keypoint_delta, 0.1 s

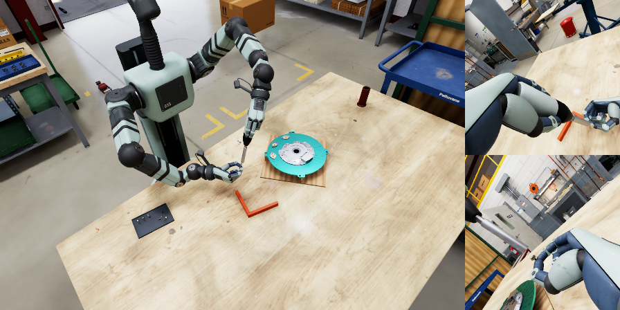R -21 840 746, 90 -16 42, 42 1 -91, 0, tips 15 33 91, 16 44 92, 6 38 53, -9 36 47. L 11 672 756, -25 96 -13, 3 14 99, 27, tips 12 -19 104, 19 -59 105, 5 -59 105, -8 -36 47. Base. Camera 983, -5 72 69, 100 7 0

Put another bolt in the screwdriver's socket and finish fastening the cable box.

R500500500t502509495i503489491m500500500r500500501 L500506497499497490499502521t503470489i499516495m500512495r500500500 B500500500
